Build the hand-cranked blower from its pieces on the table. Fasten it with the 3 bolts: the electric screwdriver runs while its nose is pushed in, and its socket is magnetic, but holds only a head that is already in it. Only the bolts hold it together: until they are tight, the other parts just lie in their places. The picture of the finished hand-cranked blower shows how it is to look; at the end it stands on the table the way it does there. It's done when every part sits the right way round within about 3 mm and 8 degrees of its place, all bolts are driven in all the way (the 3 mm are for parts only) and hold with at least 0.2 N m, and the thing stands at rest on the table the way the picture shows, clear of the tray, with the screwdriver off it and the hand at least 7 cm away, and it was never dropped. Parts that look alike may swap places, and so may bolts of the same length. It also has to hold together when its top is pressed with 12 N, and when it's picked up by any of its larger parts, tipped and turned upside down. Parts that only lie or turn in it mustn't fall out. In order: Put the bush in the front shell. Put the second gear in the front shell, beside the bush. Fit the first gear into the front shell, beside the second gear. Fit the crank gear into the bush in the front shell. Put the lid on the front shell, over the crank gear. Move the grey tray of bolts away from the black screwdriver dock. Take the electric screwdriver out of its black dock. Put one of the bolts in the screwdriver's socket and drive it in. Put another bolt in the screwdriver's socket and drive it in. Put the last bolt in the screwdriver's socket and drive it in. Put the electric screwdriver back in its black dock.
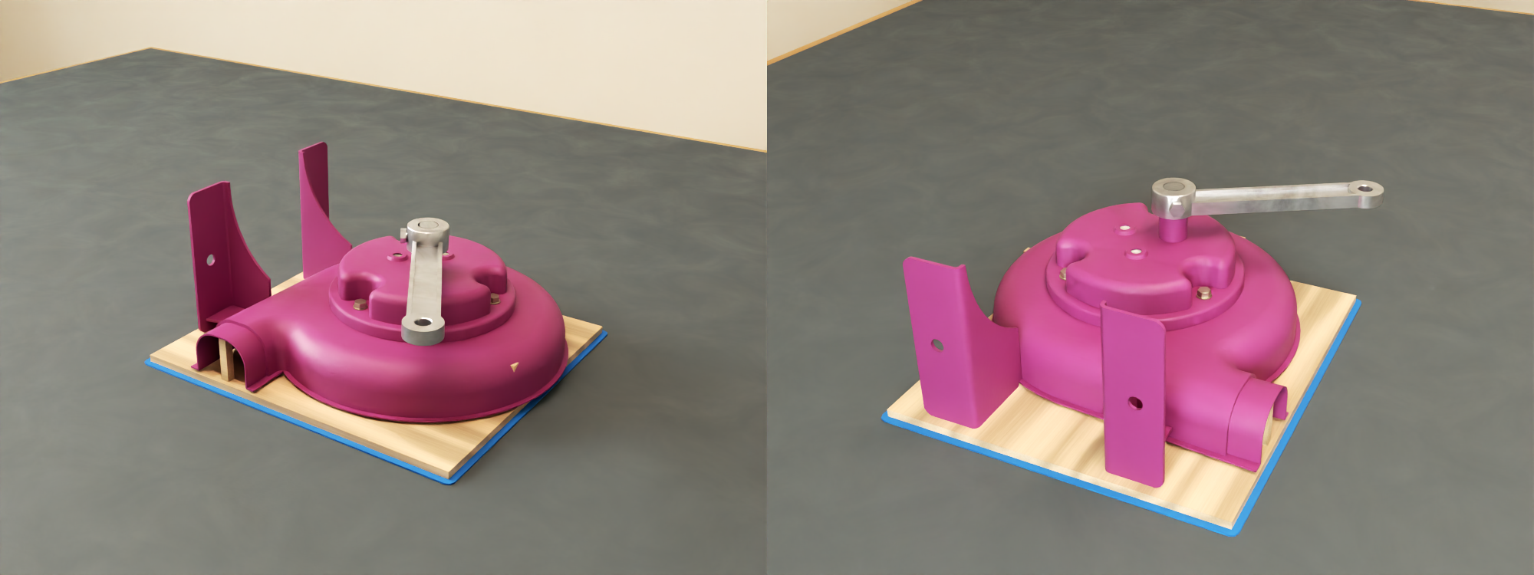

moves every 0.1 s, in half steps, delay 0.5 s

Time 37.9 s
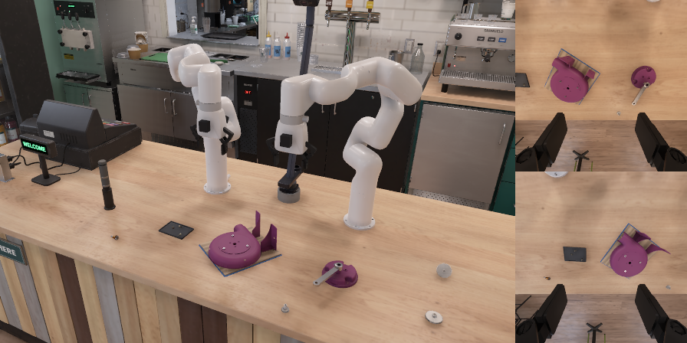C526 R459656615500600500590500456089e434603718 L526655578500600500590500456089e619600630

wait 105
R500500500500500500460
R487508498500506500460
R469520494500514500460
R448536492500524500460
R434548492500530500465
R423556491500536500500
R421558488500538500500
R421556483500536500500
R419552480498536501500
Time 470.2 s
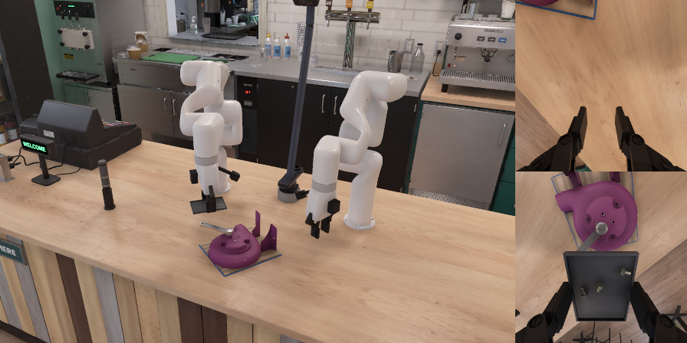C526 R462687568500600500534500406078e456603672 L555695544500600500577500563039e604598631

R553558442497468499500 L594496455499512498500
R551568448497470499500 L596494455500512500500
R550572453498472501500 L592490460500512500500
R547574457498474501500e526562450 L578490468499510498500
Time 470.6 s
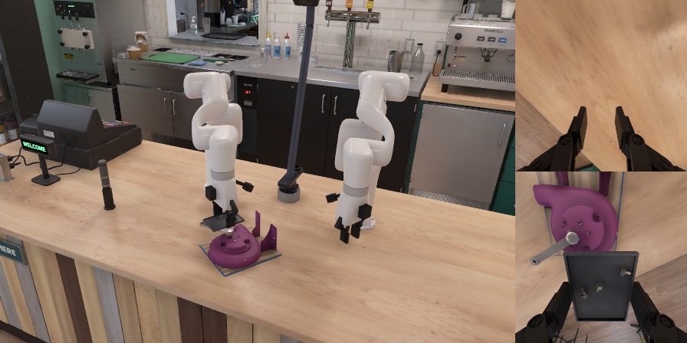C526 R476695553500600500559500419078e458611656 L576694535499600501583500555040e605598631

R542574460497478499500 L554494478499506498500
R534564466497482499500 L531498486500504500500
R521550480497488499500
R513536486497494499500
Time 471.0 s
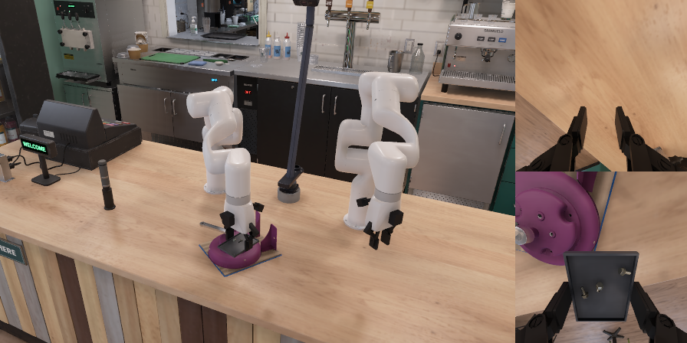C526 R487711542500600500576500435078e462623643 L597693525499600500588500547040e606598626

R503532489498498501500
R500532496498498501500
R497528499 L500500500
R497518499
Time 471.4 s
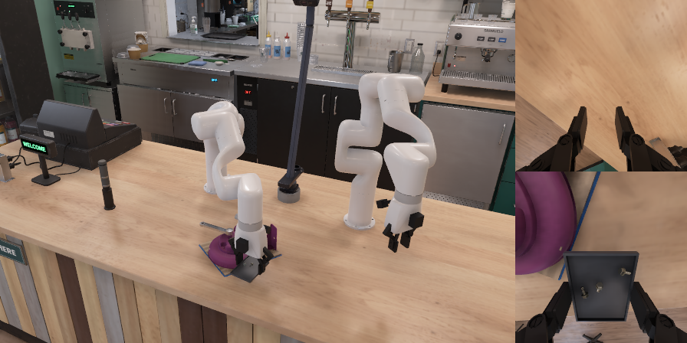C526 R494727536500600500585500447078e466636635 L605692522499600500590500544040e606598624

hold
hold
hold
hold
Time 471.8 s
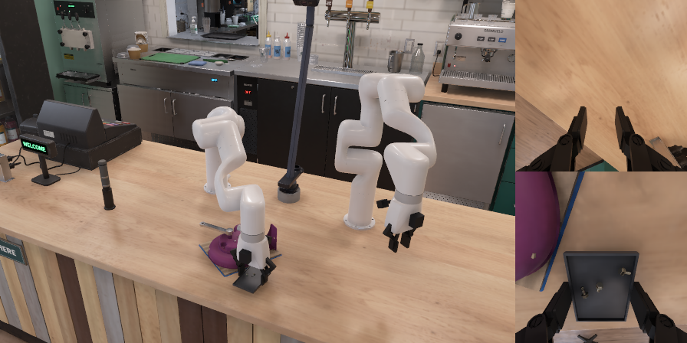C526 R495735535500600499586500448078e466640632 L605692522500600500590500544039e606598624

hold
R499496498
R499500498
R500504500
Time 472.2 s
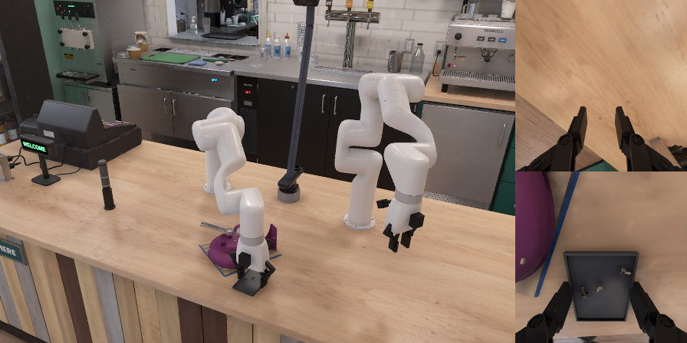C526 R494736535500600499585499448078e466640632 L605692522500600500590500544039e606598624

R501504502
R501502502
R500494500
hold
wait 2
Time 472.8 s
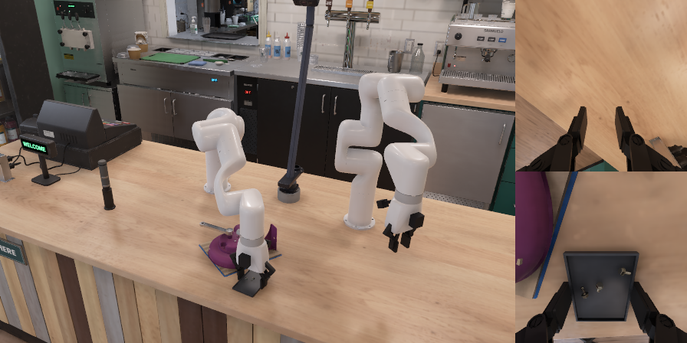C526 R494738535500600499585499448078e466641632 L605692522500600500590500544039e606598624

hold
hold
hold
R500500500500500500514
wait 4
R500508504502500499500
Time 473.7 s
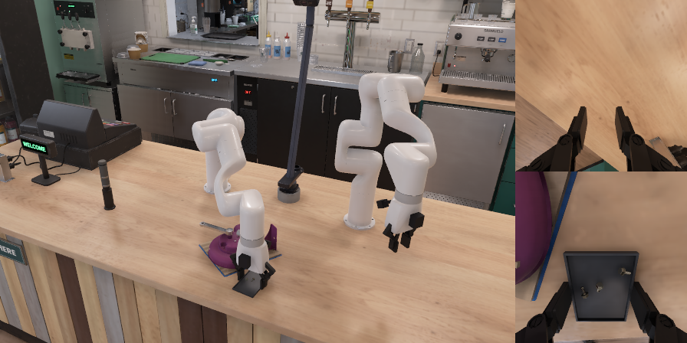C526 R494738535500600499585500448078e466641632 L605692522500600500590500544039e606598624

hold
hold
hold
hold
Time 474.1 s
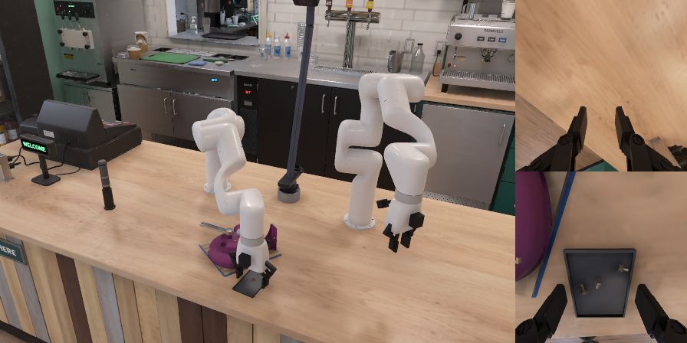C526 R494738535500600499585499448089e466641632 L605692522500600500590500544039e606598624

hold
hold
hold
hold
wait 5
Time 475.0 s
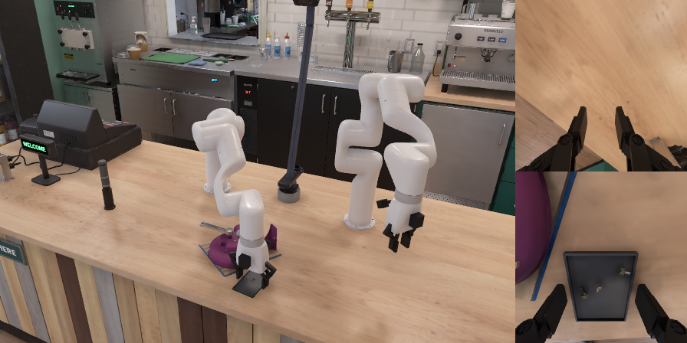C526 R495738535500600499585499448089e466641632 L605692522500600500590500544039e606598624

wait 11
R500494500 L494502501500498500470
R500474500 L476508502500494500500
R496454502500502500463 L452514503500488500500
R489448506500506500500 L429520506500482500500
R476450519500512500500 L412524509500478500500
R455452540500520500500 L405526512500476500500
R436448550500526500500 L404526515500474500500
R425450556502530499500 L404524511500476500500
R422450562502532499500 L399528511500476500500
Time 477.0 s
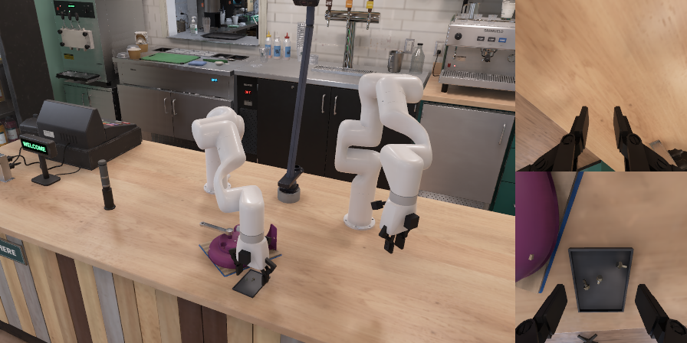C526 R494731535500600499585499447089e465636634 L598694522499600500586500550026e605598623

R422446558502532499500 L399530511498474501500
R424452554502530499500 L402530512498474501500
R420456558503532501500 L396532513500476500500
R419458561502534499500 L396530510498476501500
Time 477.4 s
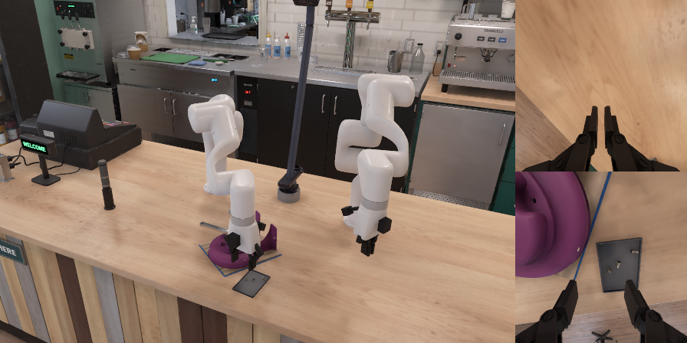C526 R483720544500600498575499434055e460621644 L577700525500600501576500565009e601598619

R423460564502532499500 L401526510498474501500
R420460567500534500500 L402524512498474501500
R422456566500534500500 L399524515500474500500
R424454566503534501500 L398528516501474502500
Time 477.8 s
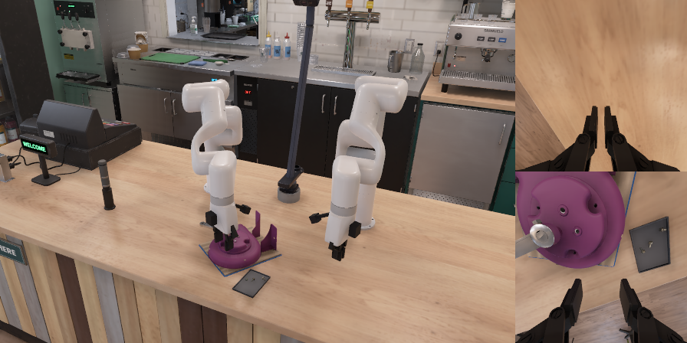C526 R466710556500600498557499418052e455610658 L555706528500600500562500579009e596599613

R423456564503532501500 L397526512499476503500
R423458564502532499500 L399526506498476501500
R419462561502534499500 L402524507500476500500
R423468559502534499500 L421522506500478500500
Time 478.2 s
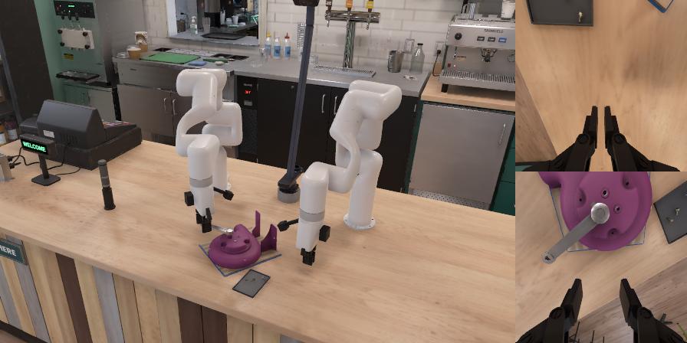C526 R450701571500600498535498406052e453602674 L534712530500600500545500589009e588603605

R421468560500534500500 L439514505498484501500
R422468558500534500500 L460508506498490501500
R425470558503534501500 L482504500
R423472559503534501500
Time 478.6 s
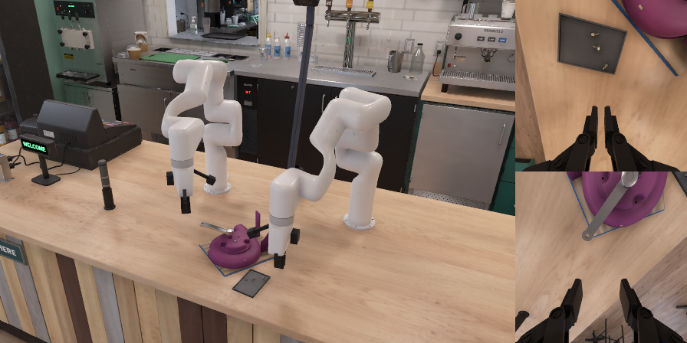C526 R432691584500600499511499401052e452599687 L511718533499600500528500596009e578609597

R424474561502534499500
R419476566500534500500
R419474568500534500500
R420474567502534499500
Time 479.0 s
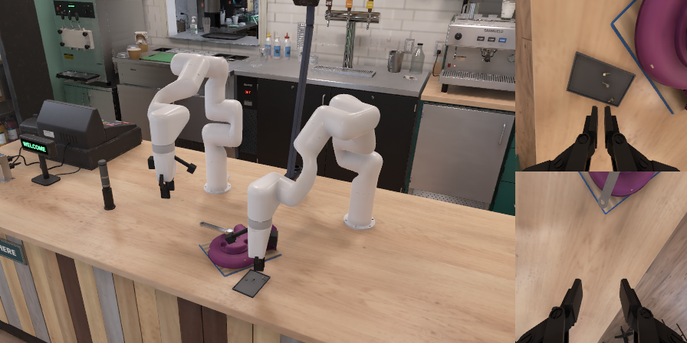C526 R416684597500600499484499401052e452598696 L499721534500600500517500599009e572612595

R416472568502536499500
R421474565501534502500
R416478568501536502500
R417484565500534500500
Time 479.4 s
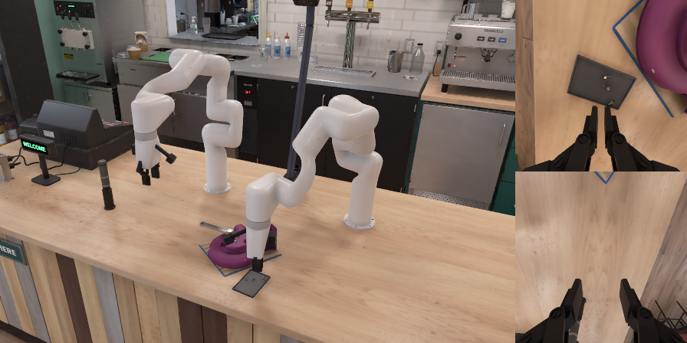C526 R399679611500600499460499408052e453598702 L499721534499600500517501599009e572612595

R418490564502534499500
R416486563500536500500
R413488562500536500500
R413490562500534500500
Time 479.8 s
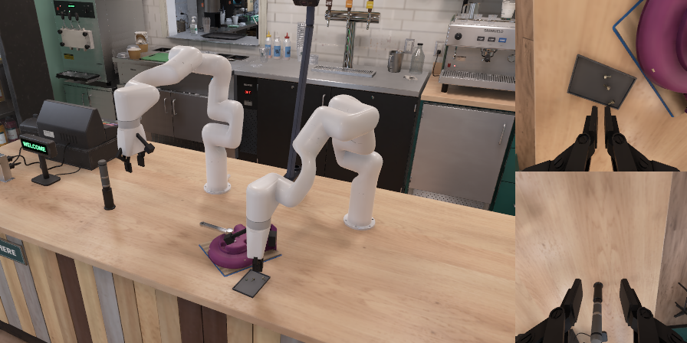C526 R381673626499600499437499422052e453598704 L499721534499600500517501599009e572612595

R415494566503534501500
R427502559501532502500
R450520542500524500500
R468532529500514500500
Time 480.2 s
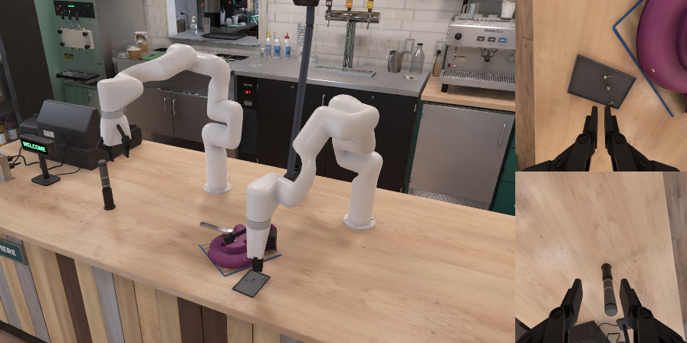C526 R363670640500600499419500442052e449598700 L499721534499600500517501599009e572612595

R489536508
R497532504501502502500
R500518500
hold
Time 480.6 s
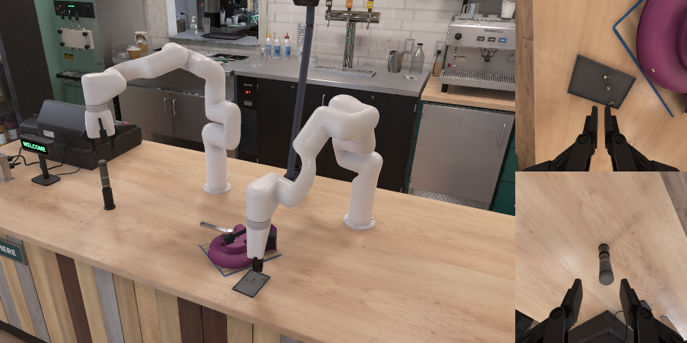C526 R346670653500600500407500463052e443599694 L499721534499600500517501599009e572612595

hold
hold
hold
hold
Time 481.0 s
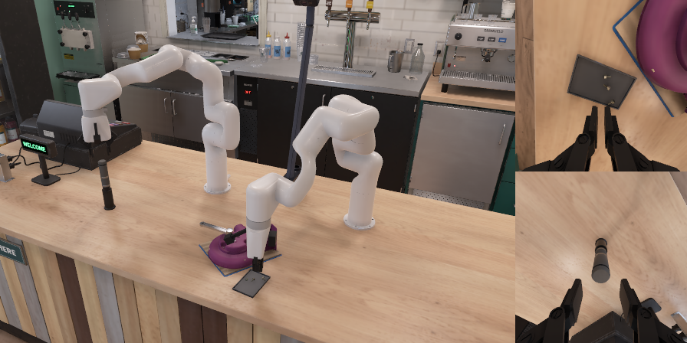C526 R343677655500600500405500467052e442599693 L499721534499600500517501599009e572612595

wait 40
R501508502500498500500
R500526504499492498500
R499540507499488498500
R499542507500490500500
R499536503498494501500
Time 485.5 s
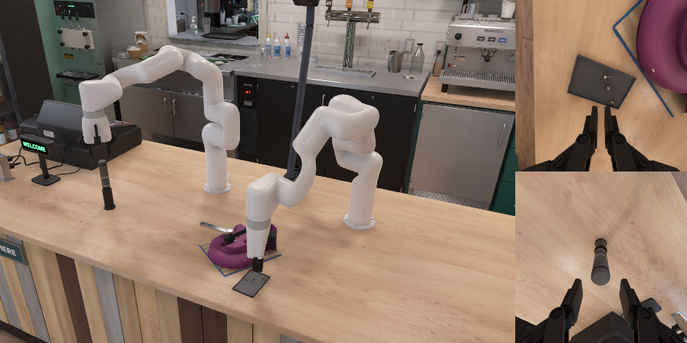C526 R343677655499600500406500467052e442599693 L499721534499600500517501599009e572612595

R501534502
R501534502
R500532500501500502500
R500534500
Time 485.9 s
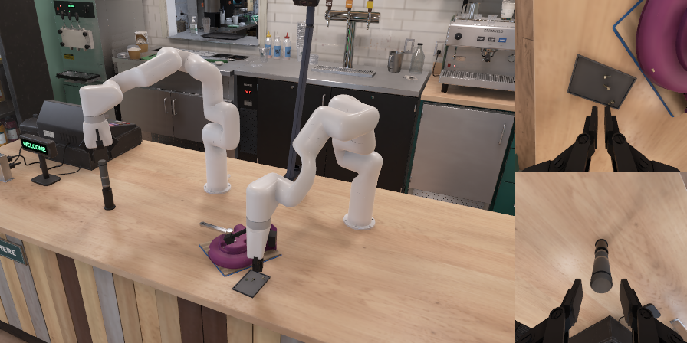C526 R343684656500600500408500461052e441599692 L499721534499600500517501599009e572612595

R502534499
R499524498
R500514500
hold
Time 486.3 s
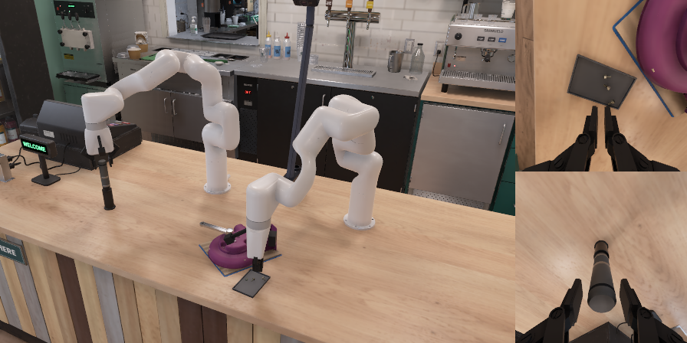C526 R343691657500600500408500460052e440600691 L499721534499600500517501599009e572612595

hold
R500498500500500500460
R500500500500500500460
R500500500500500500460
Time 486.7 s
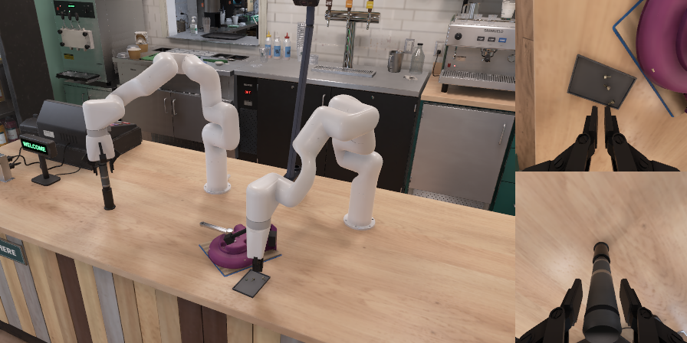C526 R343697656500600500408500460052e438600689 L499721534499600500517501599009e572612595

R500500500
R500500500500500500460
R500500500500500500464
R500500500
hold
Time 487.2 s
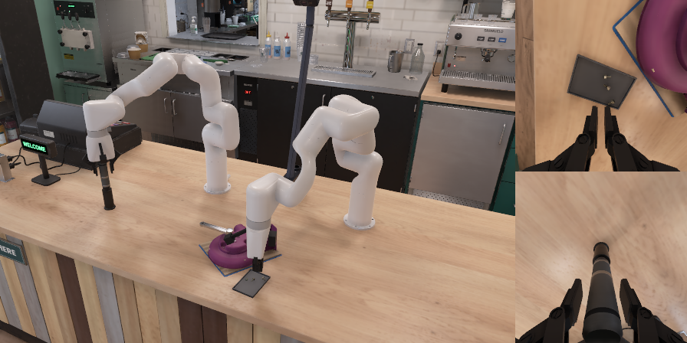C526 R343697656500600500408500460046e438600690 L499721534499600500517501599009e572612595

hold
hold
hold
hold
